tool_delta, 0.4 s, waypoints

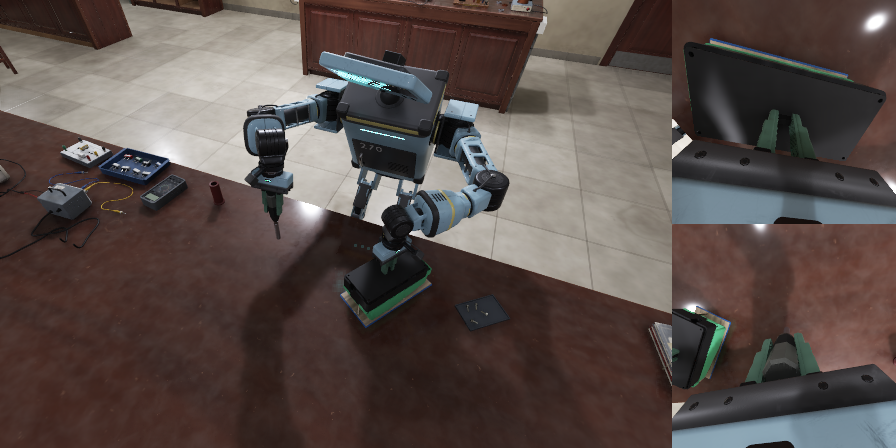R -177 705 742, -6 98 -20, -96 0 28, 29. L 176 870 653, 0 100 -1, -82 0 -57, 17. Base. Camera 1009, 1 72 70, 100 -1 0

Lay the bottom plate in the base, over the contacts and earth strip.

R500500499500500500490 L500499508500500500483
